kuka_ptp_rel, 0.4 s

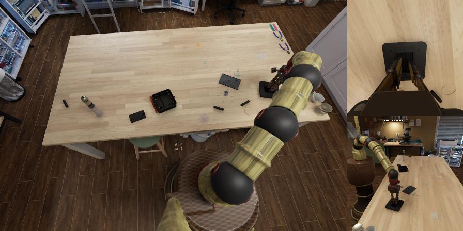R joints 44 65 16 41 0 58 60, 608 -564 49, -1 0 -100, -97 25 1, 22. Torso joints 257. Base. Camera 39 178 966, 41 -3 -91, -9 -100 0

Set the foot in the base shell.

PTP_REL {A1 -0.04, A2 0.01, A3 0.11, A4 0.08, A5 0.00, A6 -0.20, A7 0.04}
